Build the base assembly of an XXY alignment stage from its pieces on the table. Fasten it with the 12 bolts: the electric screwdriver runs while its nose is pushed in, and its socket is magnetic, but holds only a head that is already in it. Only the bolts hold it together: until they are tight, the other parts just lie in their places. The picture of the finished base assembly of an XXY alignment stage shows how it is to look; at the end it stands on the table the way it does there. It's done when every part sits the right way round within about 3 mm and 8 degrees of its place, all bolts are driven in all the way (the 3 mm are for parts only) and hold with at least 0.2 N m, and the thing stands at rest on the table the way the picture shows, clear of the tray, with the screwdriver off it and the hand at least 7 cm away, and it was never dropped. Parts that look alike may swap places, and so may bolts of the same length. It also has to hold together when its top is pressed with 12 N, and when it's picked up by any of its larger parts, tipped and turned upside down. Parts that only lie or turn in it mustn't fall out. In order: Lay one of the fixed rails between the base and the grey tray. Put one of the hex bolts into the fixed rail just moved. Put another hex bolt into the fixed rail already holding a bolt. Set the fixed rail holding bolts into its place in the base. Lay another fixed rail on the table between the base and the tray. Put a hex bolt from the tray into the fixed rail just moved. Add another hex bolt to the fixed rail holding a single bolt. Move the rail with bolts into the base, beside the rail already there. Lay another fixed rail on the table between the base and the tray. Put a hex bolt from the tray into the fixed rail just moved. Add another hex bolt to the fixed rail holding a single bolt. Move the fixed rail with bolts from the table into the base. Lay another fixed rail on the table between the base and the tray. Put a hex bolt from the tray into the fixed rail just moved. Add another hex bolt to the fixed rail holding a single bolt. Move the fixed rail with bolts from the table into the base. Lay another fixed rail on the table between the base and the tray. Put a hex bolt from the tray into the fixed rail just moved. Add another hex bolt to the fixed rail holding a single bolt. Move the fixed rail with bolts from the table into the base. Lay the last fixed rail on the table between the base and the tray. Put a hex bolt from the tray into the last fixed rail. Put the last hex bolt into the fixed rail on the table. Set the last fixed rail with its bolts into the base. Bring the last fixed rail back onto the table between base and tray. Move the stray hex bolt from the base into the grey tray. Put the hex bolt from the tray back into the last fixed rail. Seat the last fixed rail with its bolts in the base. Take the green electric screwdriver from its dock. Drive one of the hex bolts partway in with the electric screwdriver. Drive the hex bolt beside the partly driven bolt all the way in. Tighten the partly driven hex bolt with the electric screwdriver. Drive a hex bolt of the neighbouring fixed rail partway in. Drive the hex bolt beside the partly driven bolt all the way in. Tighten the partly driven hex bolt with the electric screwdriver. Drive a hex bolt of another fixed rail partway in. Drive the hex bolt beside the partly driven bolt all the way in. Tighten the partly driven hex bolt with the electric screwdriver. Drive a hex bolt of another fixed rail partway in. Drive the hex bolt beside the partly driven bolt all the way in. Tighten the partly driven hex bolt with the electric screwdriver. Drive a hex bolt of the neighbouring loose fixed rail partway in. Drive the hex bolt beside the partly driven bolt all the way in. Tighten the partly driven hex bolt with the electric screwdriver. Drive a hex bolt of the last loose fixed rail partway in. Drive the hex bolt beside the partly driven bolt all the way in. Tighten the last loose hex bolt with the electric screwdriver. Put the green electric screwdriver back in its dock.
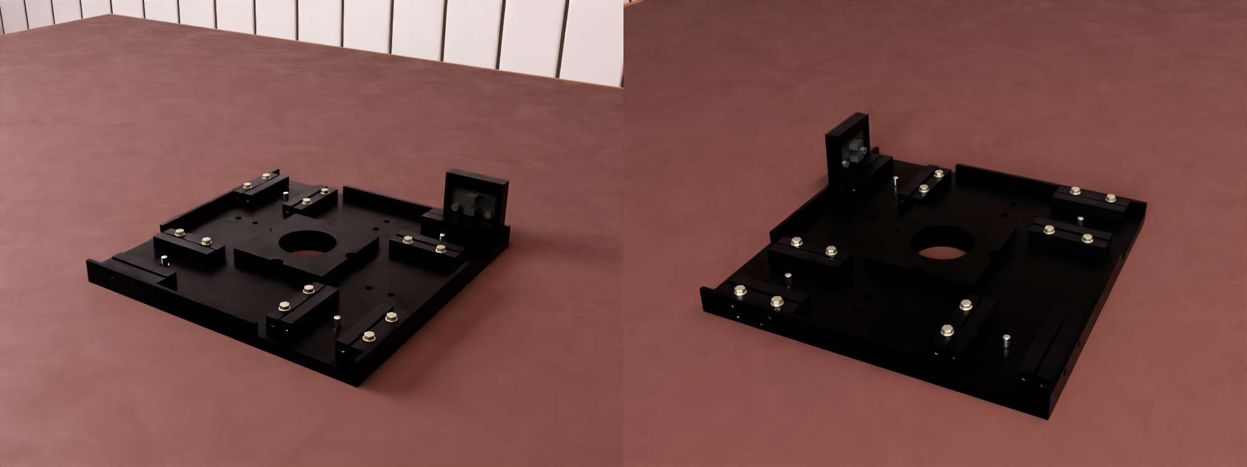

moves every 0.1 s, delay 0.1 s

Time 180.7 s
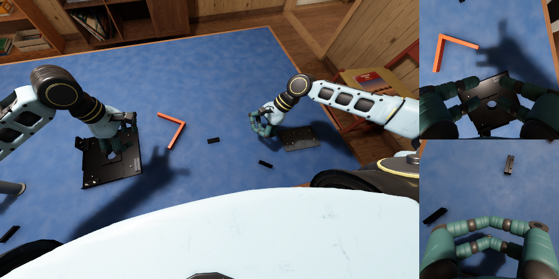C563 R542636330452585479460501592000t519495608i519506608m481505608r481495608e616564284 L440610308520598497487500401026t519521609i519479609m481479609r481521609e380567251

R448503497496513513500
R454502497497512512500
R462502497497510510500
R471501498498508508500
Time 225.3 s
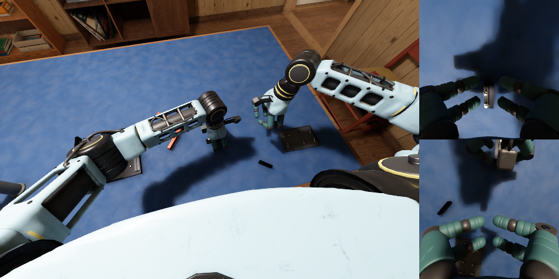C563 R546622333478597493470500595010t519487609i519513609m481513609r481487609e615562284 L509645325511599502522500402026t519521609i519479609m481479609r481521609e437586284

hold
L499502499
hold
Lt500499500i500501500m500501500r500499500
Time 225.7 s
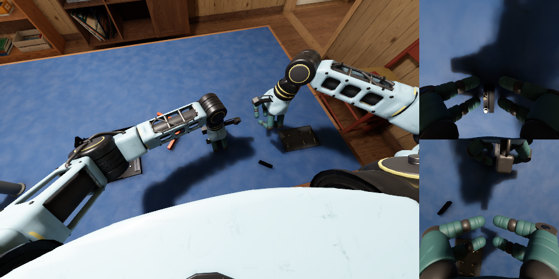C563 R546622333478597493470500595010t519487609i519513609m481513609r481487609e615562284 L509647325511599503522500402026t519521609i519479609m481479609r481521609e437587283

Lt500495500i500505500m500505500r500495500
hold
Lt500495500i500505500m500505500r500495500
Lt500495500i500505500m500505500r500495500
Lt500495500i500505500m500505500r500495500
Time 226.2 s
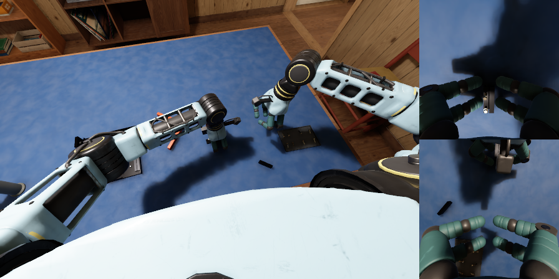C563 R547622333478597493470500595010t519487609i519513609m481513609r481487609e615562284 L509647325511599503522500402016t519516609i519484609m481484609r481516609e437587283

Lt500495500i500505500m500505500r500495500
Lt500495500i500505500m500501500r500495500
Lt500495500i500505500r500501500
Lt500495500i500505500r500501500
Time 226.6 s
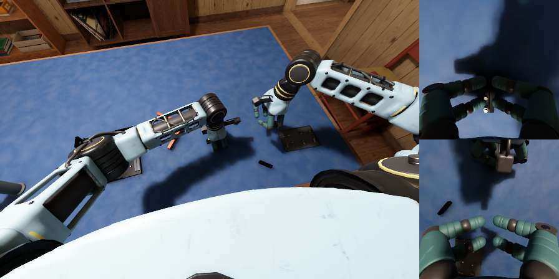C563 R547622333478597493470500595010t519487609i519513609m481513609r481487609e615562284 L509647325511599503522500402004t519509609i519490609m481487610r481512609e437587283

Lt500495500i500505500r500502500
Lt500500499i500501499m500502499r500498499
Lt500499498i500503497m500505497r500495498
hold
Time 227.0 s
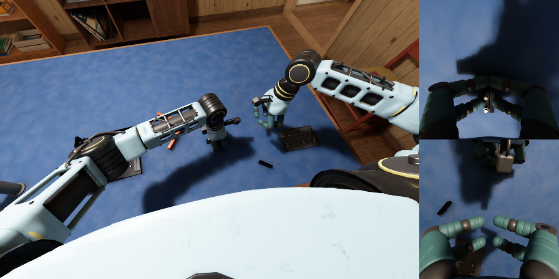C563 R547622333478597493470500595010t519487609i519513609m481513609r481487609e615562284 L509647325511599503522500402000t519506609i519493609m481488609r481512608e437587283

Lt500497498i500504497m500505498r500494498
Lm500506497r500494497
Lt500497498i500504497r500493496
Lt500497498i500505497m500507496
Li500506496m500508495r500492495
Lt500496498r500491495
Lt500496497i500506495m500509494r500491494
Li500507495m500510494r500490494
Lm500510493r500489493
Lt500495497i500508494m500511493
Lt500495496m500511492r500488492
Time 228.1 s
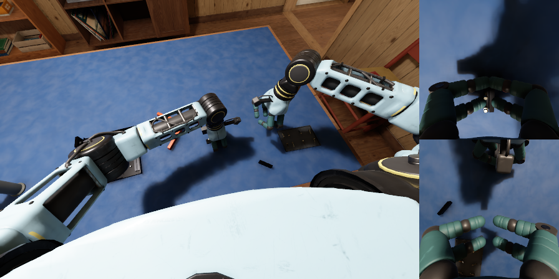C563 R547622333478597493470500595010t519487609i519513609m481513609r481487609e615562284 L509647325511599503522500402000t519505608i519494608m481488609r481512609e437587283

Li500509493m500512492
L499500500t500494496m500513491r500487491
L499498500
L499495500
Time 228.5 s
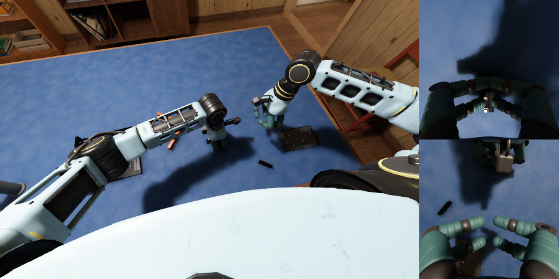C563 R547622333478597493470500595010t519487609i519513609m481513609r481487609e615562285 L509647325511599503522500402000t519505608i519494608m481488609r481512609e437587283

L499491499
L498486499
L495482497
L491479497
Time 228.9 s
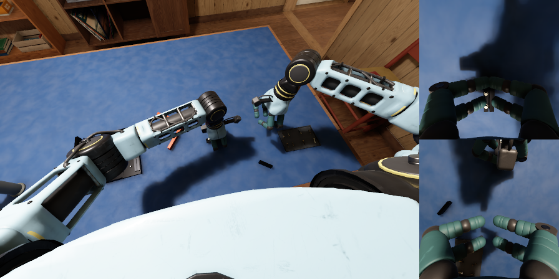C564 R547622333478597493470500595010t519487609i519513609m481513609r481487609e615562284 L509644325511599503522500402000t519505608i519494608m481488609r481512610e436586284

L486476495
L481475494
L476476493
L471478491
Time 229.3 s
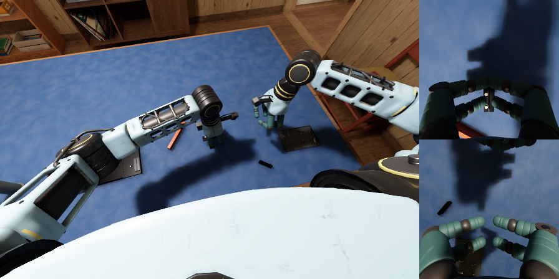C563 R546622333478597493470500595010t519487609i519513609m481513609r481487609e615562284 L504636324511599503522501402000t519505608i519494608m481488609r481512610e430585284

L467483490
L463487488
L460492488
L459495487499499500500e463497486
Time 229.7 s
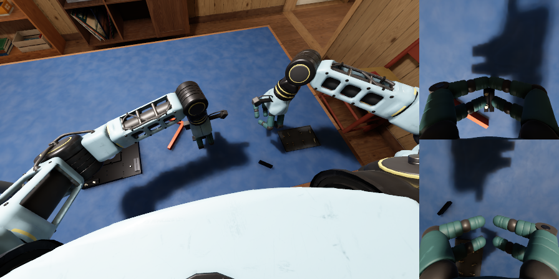C563 R547622333478597493470500595010t519487609i519513609m481513609r481487609e615562284 L495632322512599503522501402000t519505608i519494608m481488609r481512610e423585282

L459498487
L459499487
L459500487
L458501487
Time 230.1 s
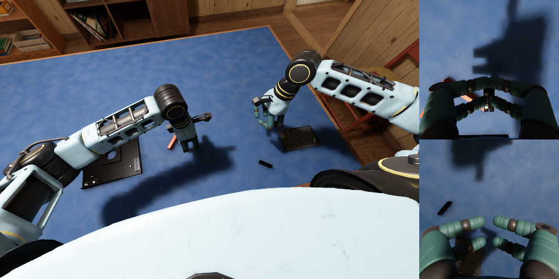C563 R547622333478597493470500595010t519487609i519513609m481513609r481487609e615562284 L481631318512599503523500403000t519505608i519494608m481488609r481512610e409584276

L458501488
L459500488
L460499488
L461499488
